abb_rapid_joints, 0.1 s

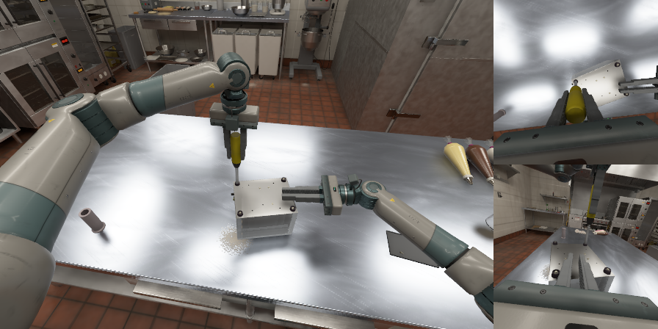R joints 40 38 -56 86 -46 52 -87, 597 -47 179, 0 99 -17, 100 0 -1, 15. L joints 85 28 -77 94 -95 101 65, 638 124 295, 0 1 -100, 0 -100 -1, 32. Torso joints 770. Camera 137 12 740, 71 11 -69, 15 -99 0
T_ROB_R: MoveAbsJ [40.4,38.3,-56.0,86.1,-45.7,52.3,-87.5], vmax, fine, tool0;
T_ROB_R: g_MoveTo 15.2;
T_ROB_L: MoveAbsJ [84.7,27.7,-77.2,93.7,-94.7,100.8,65.1], vmax, fine, tool0;
T_ROB_L: g_MoveTo 32.1;
Set_torso [770.2];

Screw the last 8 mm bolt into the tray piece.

T_ROB_L: MoveAbsJ [84.3,27.8,-77.3,93.7,-94.6,100.4,64.9], vmax, fine, tool0;
T_ROB_L: g_MoveTo 22.5;
